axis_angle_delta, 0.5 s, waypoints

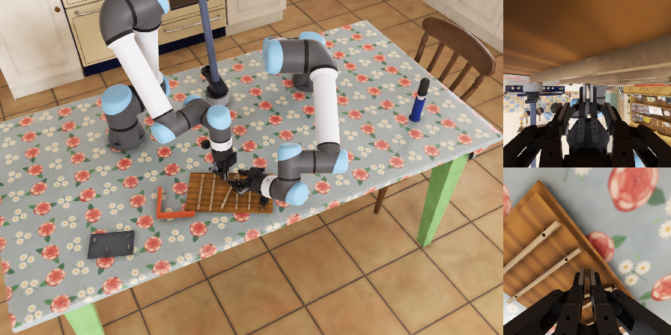R 445 -155 802, 1 1 -100, -42 91 0, 6. L 504 -126 824, -84 -39 -37, 42 -91 0, 51. Camera 1603 -565 2151, -62 28 -73, 42 91 -1

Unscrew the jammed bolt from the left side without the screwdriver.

right position: 0.0 0.0 -0.1; rotation: -0.17 0.98 -0.02 0.1; gripper: 0.8
left position: 0.0 0.0 0.0
